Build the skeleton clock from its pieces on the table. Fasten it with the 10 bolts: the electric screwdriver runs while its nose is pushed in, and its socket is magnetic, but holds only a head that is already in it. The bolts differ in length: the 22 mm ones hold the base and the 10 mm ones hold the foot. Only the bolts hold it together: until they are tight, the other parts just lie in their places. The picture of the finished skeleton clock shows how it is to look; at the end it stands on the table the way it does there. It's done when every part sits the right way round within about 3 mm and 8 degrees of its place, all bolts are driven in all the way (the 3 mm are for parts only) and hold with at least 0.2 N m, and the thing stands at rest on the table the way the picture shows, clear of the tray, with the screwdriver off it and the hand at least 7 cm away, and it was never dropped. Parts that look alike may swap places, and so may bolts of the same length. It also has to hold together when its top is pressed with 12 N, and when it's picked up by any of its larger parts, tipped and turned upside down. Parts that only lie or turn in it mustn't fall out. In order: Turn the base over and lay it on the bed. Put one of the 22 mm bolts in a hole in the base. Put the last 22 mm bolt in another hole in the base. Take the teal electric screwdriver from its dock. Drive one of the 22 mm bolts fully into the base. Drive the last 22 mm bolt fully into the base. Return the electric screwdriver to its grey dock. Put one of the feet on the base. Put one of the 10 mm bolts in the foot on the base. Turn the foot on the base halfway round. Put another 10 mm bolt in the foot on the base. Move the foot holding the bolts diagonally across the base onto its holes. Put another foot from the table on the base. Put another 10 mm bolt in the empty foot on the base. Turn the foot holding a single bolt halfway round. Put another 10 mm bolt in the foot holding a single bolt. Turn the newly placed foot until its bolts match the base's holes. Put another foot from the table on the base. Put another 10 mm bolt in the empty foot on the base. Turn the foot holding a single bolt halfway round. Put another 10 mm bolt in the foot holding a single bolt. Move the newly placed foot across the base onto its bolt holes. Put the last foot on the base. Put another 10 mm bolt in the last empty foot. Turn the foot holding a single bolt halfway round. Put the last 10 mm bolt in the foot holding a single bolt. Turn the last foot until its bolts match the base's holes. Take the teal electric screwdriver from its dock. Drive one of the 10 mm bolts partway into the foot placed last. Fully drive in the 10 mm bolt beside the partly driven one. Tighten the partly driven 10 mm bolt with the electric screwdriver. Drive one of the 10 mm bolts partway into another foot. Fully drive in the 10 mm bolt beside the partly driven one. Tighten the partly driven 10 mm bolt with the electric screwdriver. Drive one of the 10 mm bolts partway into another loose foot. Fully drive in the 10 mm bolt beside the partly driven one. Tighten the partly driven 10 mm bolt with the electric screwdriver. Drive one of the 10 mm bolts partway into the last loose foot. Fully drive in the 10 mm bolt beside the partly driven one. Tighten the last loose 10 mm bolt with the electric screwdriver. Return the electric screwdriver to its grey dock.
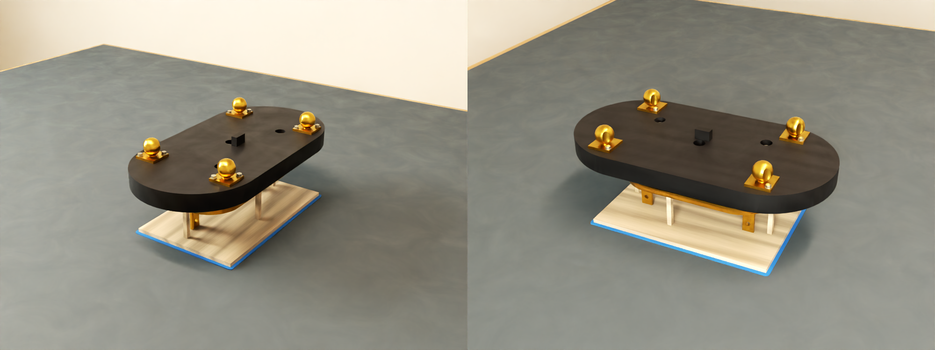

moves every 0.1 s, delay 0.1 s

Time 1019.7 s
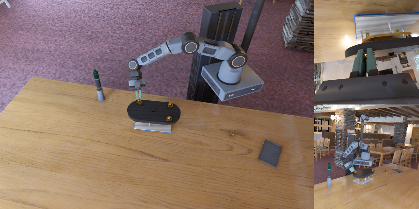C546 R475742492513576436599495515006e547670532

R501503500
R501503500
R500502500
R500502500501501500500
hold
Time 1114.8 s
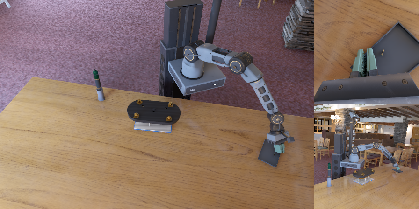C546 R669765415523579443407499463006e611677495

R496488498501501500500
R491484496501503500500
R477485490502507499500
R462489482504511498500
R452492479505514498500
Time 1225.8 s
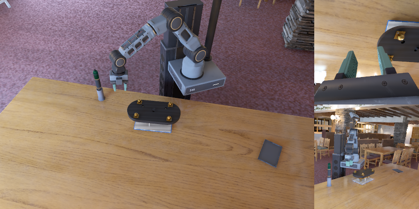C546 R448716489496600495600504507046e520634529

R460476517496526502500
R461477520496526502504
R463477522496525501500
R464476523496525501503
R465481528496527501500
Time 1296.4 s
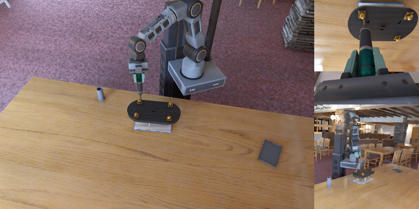C546 R478697482503598480600499510030e543622539

hold
hold
hold
hold
hold
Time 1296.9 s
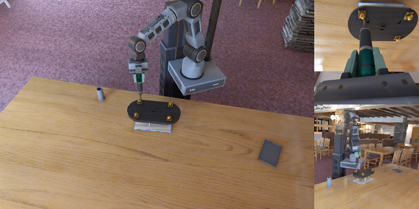C546 R478697482503598480600499510030e543622539

R500501501
R500504501
R500506500
R500505500
hold
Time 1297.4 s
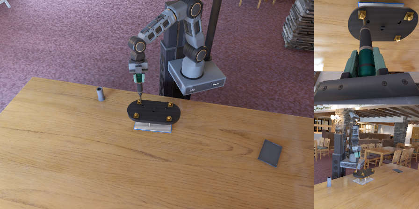C546 R478698482503598480600499510030e542622539

hold
hold
R500504500
hold
R500505500
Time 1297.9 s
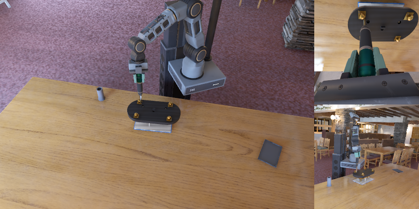C546 R478698482503598480600499510030e542622539

hold
hold
hold
hold
hold
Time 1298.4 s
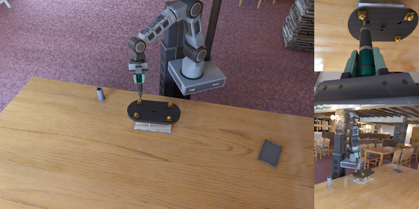C546 R478698482503598480600499510030e542622539

R500505500
hold
hold
hold
hold
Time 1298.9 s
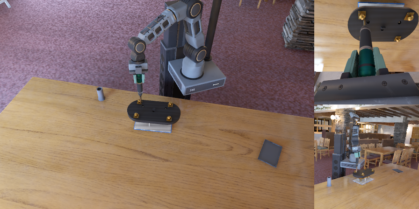C546 R478698482503598480600499510030e542622539

hold
hold
hold
R500505500
hold
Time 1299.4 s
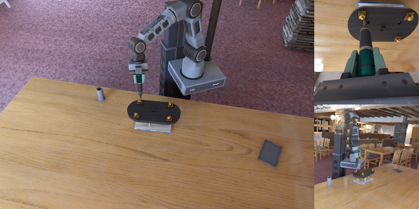C546 R478698482503598480600499510030e542622539

hold
hold
hold
hold
hold
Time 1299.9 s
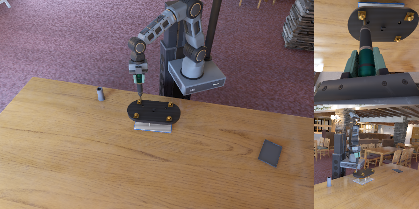C546 R478699482503598480600499510030e542622539

hold
R501505500
hold
R500504500
hold
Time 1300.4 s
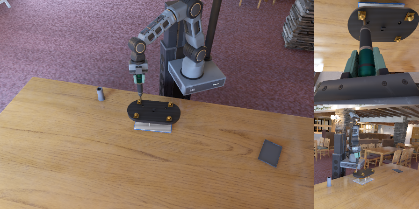C546 R478699482503598480600499510030e542622539

hold
hold
R500505500
hold
hold
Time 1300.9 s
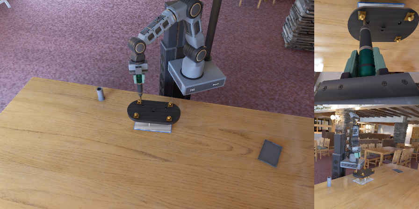C546 R478699482503598480600499510030e542622539

hold
hold
hold
hold
hold
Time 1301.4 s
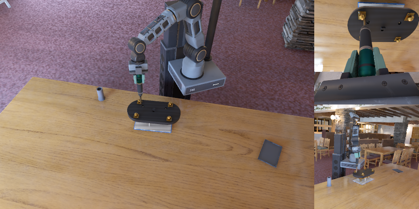C546 R478699482503598480599499510030e542622538

hold
hold
hold
hold
hold
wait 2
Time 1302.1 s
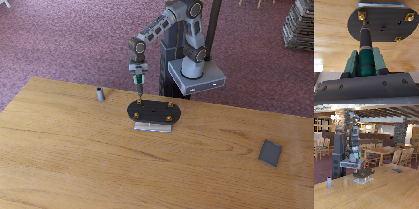C546 R478699482503598480600499510030e542622539

hold
hold
hold
hold
hold
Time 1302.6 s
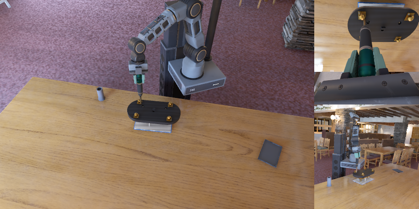C546 R478699482503598480600499510030e542622539

hold
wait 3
R500501500
R501498500
R501494500
R501491500
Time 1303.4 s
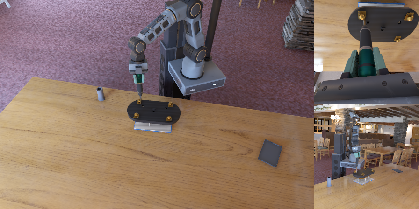C546 R478698482503598480600499510030e542622539

R500486501
R500487502
R499491503
R499495504
hold
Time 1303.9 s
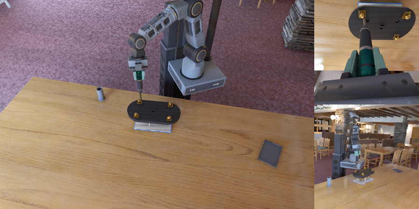C546 R478693483503598480600499510030e544621540

hold
hold
hold
hold
hold
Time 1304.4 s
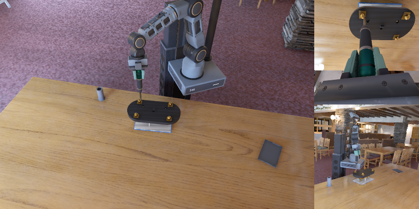C546 R478693483503598480600499510030e544621540

hold
hold
hold
hold
hold
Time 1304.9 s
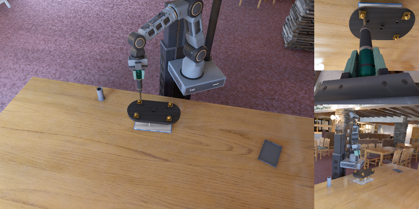C546 R478693483503598480600499510030e544621540

hold
hold
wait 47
R500498500
R500495501500499500500
R498493504500497500500
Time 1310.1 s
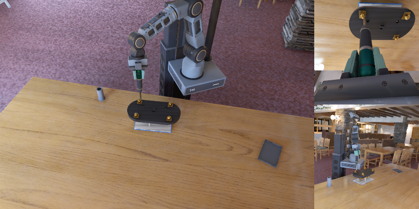C546 R478692483503598480599499510030e544621540

R491494512500492500500
R487497516500489500500
R491502511500493500500
R497504505
R500503501500499501500
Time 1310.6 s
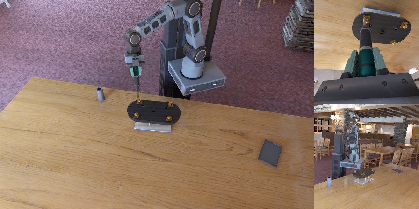C546 R474692489505598481597499522030e542622541

R500500500
hold
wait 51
R500500500
R501502497
R502505496
